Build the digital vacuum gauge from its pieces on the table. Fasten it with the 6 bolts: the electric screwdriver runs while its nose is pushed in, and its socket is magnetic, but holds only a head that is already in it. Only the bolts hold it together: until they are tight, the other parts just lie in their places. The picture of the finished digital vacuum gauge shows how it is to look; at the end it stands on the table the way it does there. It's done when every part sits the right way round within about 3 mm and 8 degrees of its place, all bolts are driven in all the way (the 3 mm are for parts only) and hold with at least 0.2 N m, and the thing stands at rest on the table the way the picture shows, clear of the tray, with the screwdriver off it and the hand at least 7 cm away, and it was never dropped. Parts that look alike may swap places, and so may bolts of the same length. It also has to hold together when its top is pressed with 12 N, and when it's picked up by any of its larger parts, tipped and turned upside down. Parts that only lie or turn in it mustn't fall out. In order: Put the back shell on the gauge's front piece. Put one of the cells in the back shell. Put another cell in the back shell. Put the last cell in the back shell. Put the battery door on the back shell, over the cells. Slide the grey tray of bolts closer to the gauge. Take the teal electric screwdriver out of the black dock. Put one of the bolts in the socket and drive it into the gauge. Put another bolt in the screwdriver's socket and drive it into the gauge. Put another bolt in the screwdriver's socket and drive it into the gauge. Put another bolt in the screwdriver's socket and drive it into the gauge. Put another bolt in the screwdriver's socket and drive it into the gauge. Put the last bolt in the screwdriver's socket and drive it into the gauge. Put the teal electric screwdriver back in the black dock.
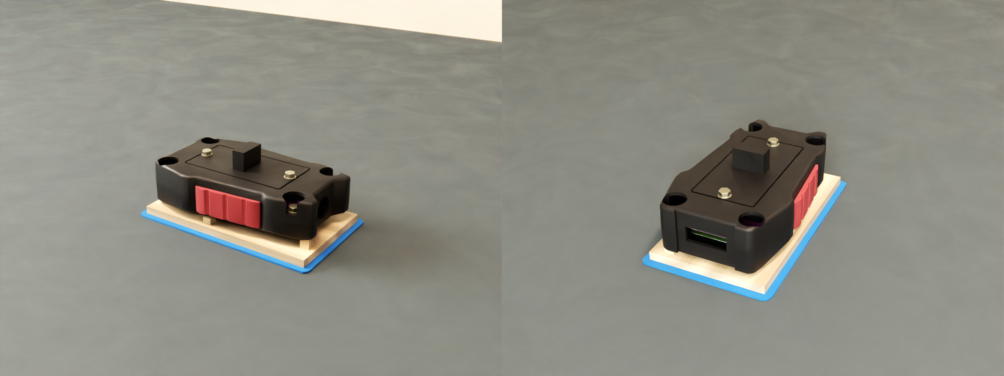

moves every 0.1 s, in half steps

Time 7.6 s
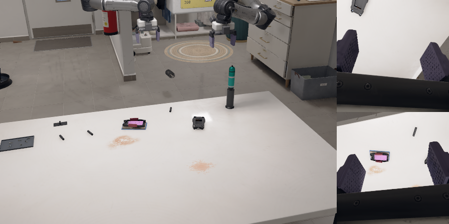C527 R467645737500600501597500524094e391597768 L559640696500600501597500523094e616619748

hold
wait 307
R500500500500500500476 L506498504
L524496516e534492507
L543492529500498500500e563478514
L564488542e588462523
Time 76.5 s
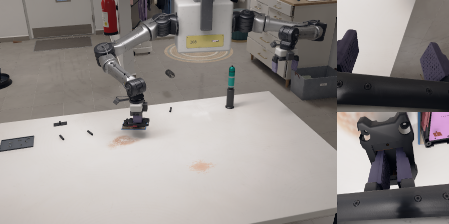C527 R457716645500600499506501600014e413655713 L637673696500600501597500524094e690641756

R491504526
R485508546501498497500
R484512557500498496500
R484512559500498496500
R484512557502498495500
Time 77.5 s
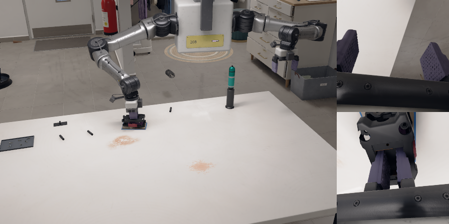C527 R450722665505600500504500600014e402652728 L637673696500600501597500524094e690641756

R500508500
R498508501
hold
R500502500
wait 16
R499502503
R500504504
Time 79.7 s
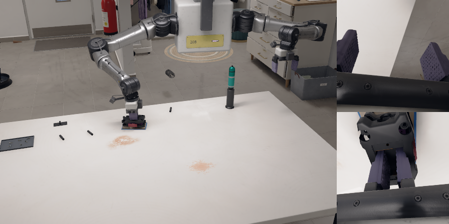C527 R450723665504600500504500600014e403653728 L637673696500600501597500524094e690641756

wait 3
R503504503
hold
hold
R504504500
hold
R505504502
R505504502
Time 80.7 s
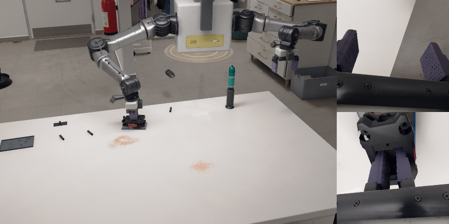C527 R450723665504600500504500600014e403653728 L636673696500600501597500524094e690641756

R505504502
hold
R505504502
R507504501
hold
hold
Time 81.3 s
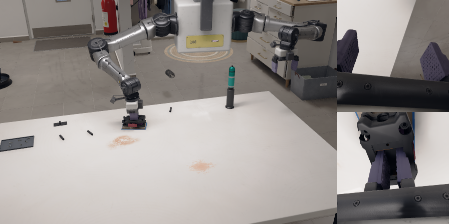C527 R450723666504600500504500600014e403653728 L636673696500600501597500524094e690641756

R506502499
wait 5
Re503544516
hold
hold
hold
hold
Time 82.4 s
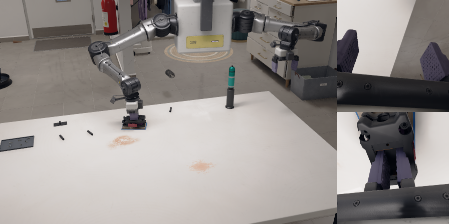C527 R450723665504600500504500600014e403659730 L636673696500600501597500524094e690641756

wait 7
R506504499
hold
R506506499500498500500
R504506500501498502500
R504506500501500502500
R503506503
R503504503500502500500
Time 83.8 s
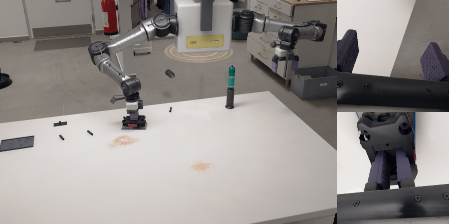C527 R450724665503600500504500600014e403659730 L636673696500600501597500524094e690641756

hold
R503504503
R503506503500500500500
R503506503500502500500
hold
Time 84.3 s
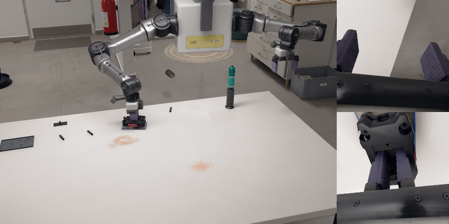C527 R450724665503600499506501600014e403659730 L636673696500600501597500524094e690641756

hold
R503506503
R502506506
R502506506502498499500
R503506507
R507506506
R509504505
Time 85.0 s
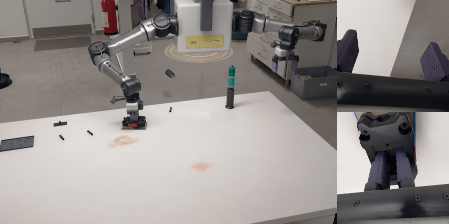C527 R450725666503600499505500600014e403659730 L636673696500600501597500524094e690641756

R510506502
R509506500
R508506499
R504504498
R502504499
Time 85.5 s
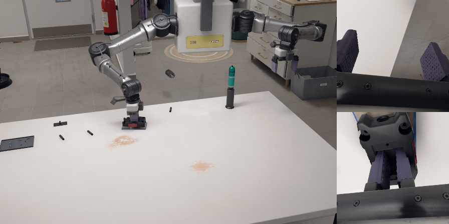C527 R450726665503600500505500600014e404660730 L636673696500600501597500524094e690641756

R499504503500500500500
R497504503
R498506505
R501506506501498502500
R503506507
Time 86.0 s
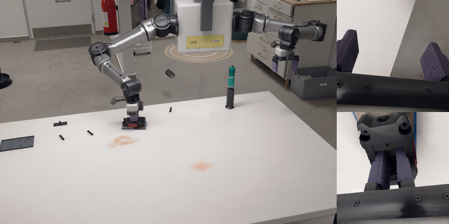C527 R450726665502600499504500600014e403659730 L637673696500600501597500524094e690641756

R507506506
R508506503501500502500
R510508502
R509506500
R508506499502498499500
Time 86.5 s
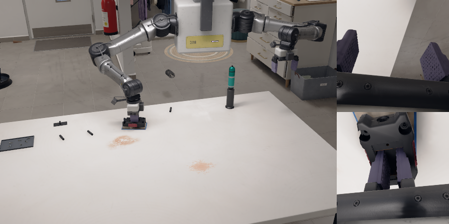C527 R450726665500600499504501600014e404660729 L636673696500600501597500524094e690641756

R504506498
R502508499502500499500
R498506501
R497506503
R498506505
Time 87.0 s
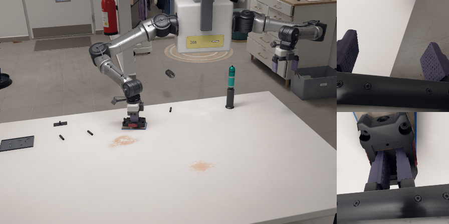C527 R450726665500600500504500600014e404660729 L637673696500600501597500524094e690641756

R501506506
R502504506
R507506506
R508506503
R505506502
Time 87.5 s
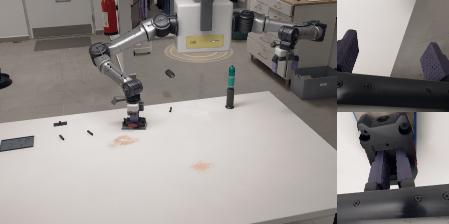C527 R450726665500600499504501600014e404660729 L636673696500600501597500524094e690641756

R505508502
hold
hold
R505506502
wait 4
Re515568524
hold
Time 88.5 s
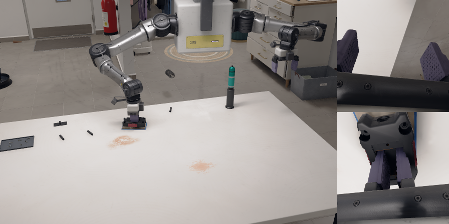C527 R450726665499600500504500600014e405664731 L636673696500600501597500524094e690641756

hold
hold
hold
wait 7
R505506502502500499493
hold
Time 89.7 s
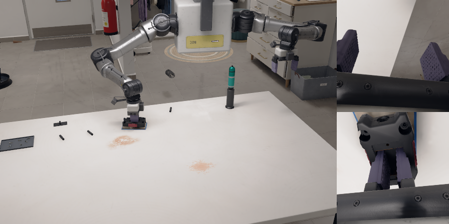C527 R450726665500600499504501600014e406668733 L636673696500600501597500524094e690641756

hold
hold
hold
hold
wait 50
R499494498500500500540
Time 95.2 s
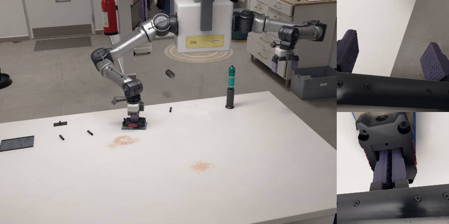C527 R451726666500600500504500600004e406668732 L636673696500600501597500524094e690641756

R490474498500504500540
R467462490500522500540
R440468483500550500540
R428484481500568500540
R434494483500574500537
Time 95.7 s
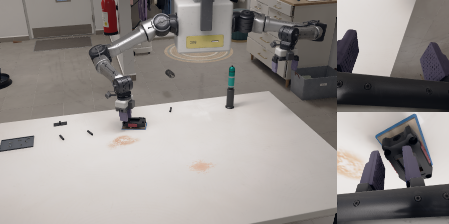C527 R438720662500600501541500591034e403664734 L636673696500600501597500524094e690641756

R442498486500576500500
R446500486500576500500
R448500486498576501500
R450500485498576501500
R450500485500576500500
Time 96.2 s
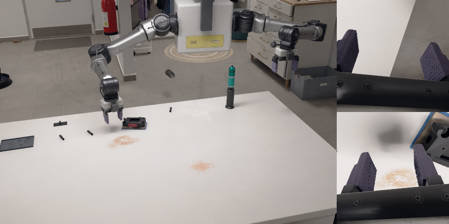C527 R424720658500600500591500542057e402663736 L637673696500600501597500524094e690641756

R448502486500576500500
R448500486500576500500
R446498486500576500500
R445498485500576500500
R444500481501574502500
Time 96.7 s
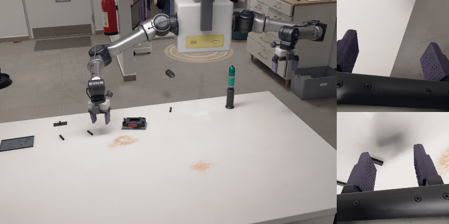C527 R410720654501600500596499472057e403664735 L637673696500600501597500524094e690641756

R444502481501574502500
R441504484500574500500
R441504489498564501500e505498487
R450502489498548501500
R466500493500530500500
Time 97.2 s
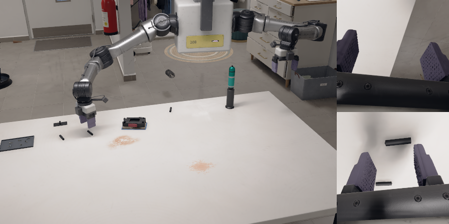C527 R395720650501600500566499425057e405665731 L636673696500600501597500524094e690641756

R488502497
R497500499501502502500
hold
R500500500
hold
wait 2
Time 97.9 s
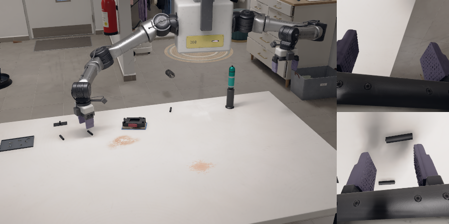C527 R395720650501600500564500423057e406665730 L637673696500600501597500524094e690641756

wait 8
R504506498
R511522495498502501500
R517534495
R517540495
R512534497
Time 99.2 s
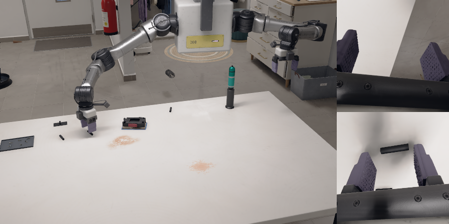C527 R398726649500600500563499423057e407668729 L637673696500600501597500524094e690641756

R504524498
R500514500
hold
hold
R500500500
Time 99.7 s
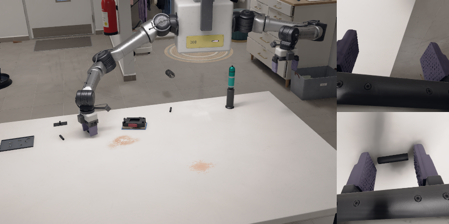C527 R398730648500600500563499423057e408670729 L637673696500600501597500524094e690641756

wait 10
R500500500500500500494
hold
hold
R500500500500500500494
R500500500500500500494
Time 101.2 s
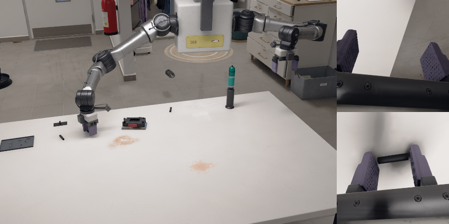C527 R398730649500600500563499423045e408670729 L637673696500600501597500524094e690641756

R500500500500500500494
R500500500500500500494
R500500500500500500494
hold
R500500500500500500494
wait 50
R503492501500496500500
R508472503500486500500
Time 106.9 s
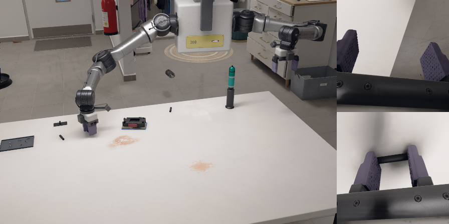C527 R398729649500600500564499423042e408670729 L637673696500600501597500524094e690641756

R516458506500468500500
R523456507500444500500
R528462510500428500500
R533466510500422500500
R533472510502422499500
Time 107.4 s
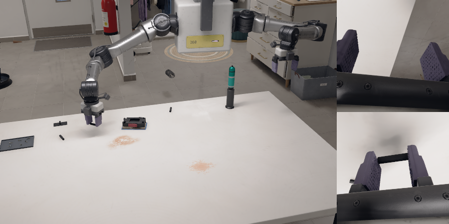C527 R405719651500600499594500465042e404664733 L637673696500600501597500524094e690641756

R533478512502424499500
R534484513500424500500
R535492515500422500500
R532496514502422499500
R533498512502422499500
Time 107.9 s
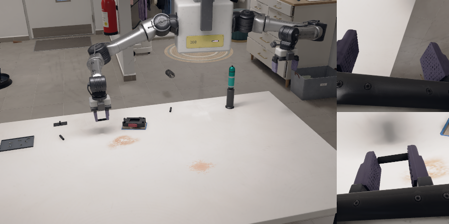C527 R413715655500600500593500536042e402661735 L637673696500600501597500524094e690641756

R534498509500422500500
R534500507500422500500e496490502
R534500509500422500500
R533498510499424498500
R532500512499424498500
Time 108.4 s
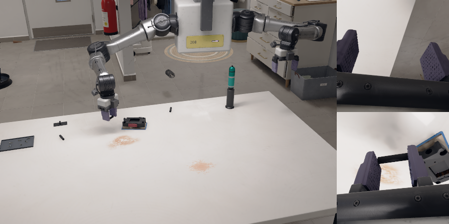C527 R422715657500600500546500589042e401660736 L637673696500600501597500524094e690641756

R532500512500422500500
R532500512500422500500
R531498511500422500500
R533500510500422500500
R535502511500422500500
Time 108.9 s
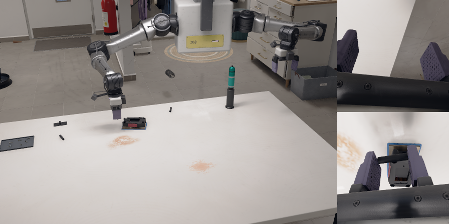C527 R431715661500600499475501597042e401659736 L637673696500600501597500524094e690641756

R536502513500424500500
R536500513500424500500
R536500513500422500500
R538500512500422500500
R541502513500424500500
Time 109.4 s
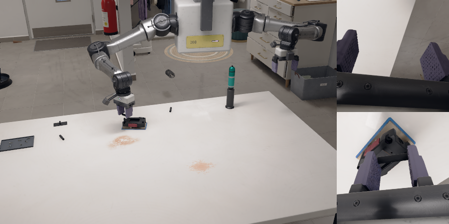C527 R440715664500600499417501556042e401660735 L637673696500600501597500524094e690641756

R544502516502424499500
R542502517502432499500
R534500513500450500500
R522500510500468500500
R511500504
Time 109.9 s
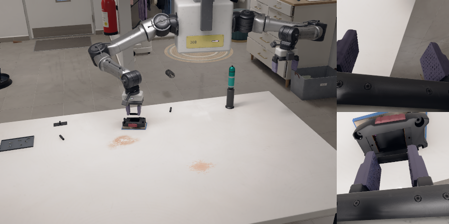C527 R450715667500600500400500506042e402661733 L637673696500600501597500524094e690641756

R503500501500496500500
hold
hold
hold
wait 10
R499514498
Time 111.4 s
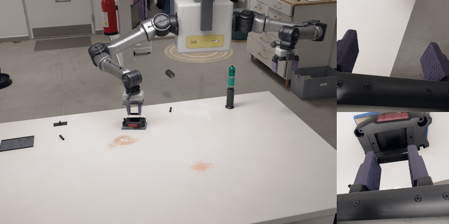C527 R450715667500600500400500505042e403661733 L637673696500600501597500524094e690641756

R499530498
R500534500499500498500
R498526501
R497518499
R499512498
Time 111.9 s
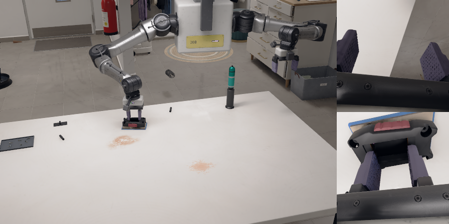C527 R450722667501600499400501505042e403664734 L637673696500600501597500524094e690641756

R502508499
hold
hold
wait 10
R501502502500500500514
R501502502500500500507
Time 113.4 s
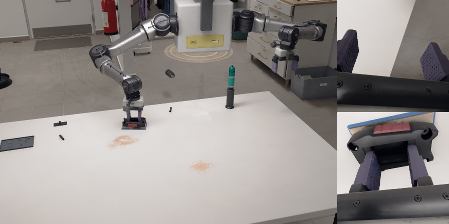C527 R450723667500600499400500505042e404664733 L637673696500600501597500524094e690641756

hold
hold
hold
hold
hold
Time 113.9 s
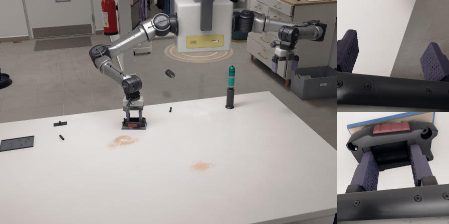C527 R450723667500600499400500505049e404664733 L636673696500600501597500524094e690641756

hold
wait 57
R506498504500502500509
R523486512500510500500
R539476524499522498500
R556480539499542498500
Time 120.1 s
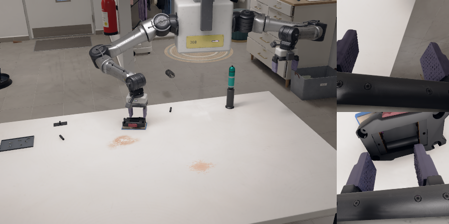C527 R456720671501600499401501517058e403664733 L637673696500600501597500524094e690641756

R565490548500556500500
R565496548500562500500
R560498542502564499500
R553500536502566499500
R551502537500566500500
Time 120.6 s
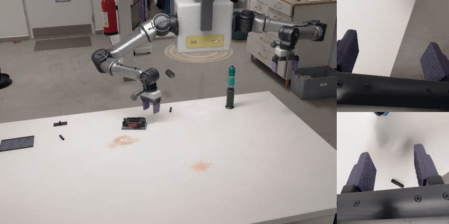C527 R471719683500600499427501568058e406670733 L637673696500600501597500524094e690641756

R551502541500564500500
R551502543502564499500
R553502542500566500500
R558504542500566500500
R562502547500564500500e535546489
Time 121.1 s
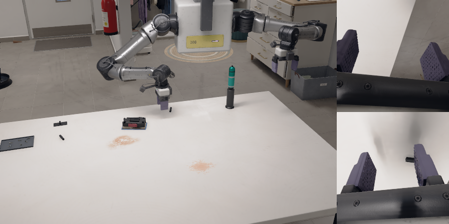C527 R486720695500600499479501598058e413680732 L637673696500600501597500524094e690641756

R562500547500558500500
R553500540500544500500
R540500531502530499500e528526488
R522500515502516499500
R505500502
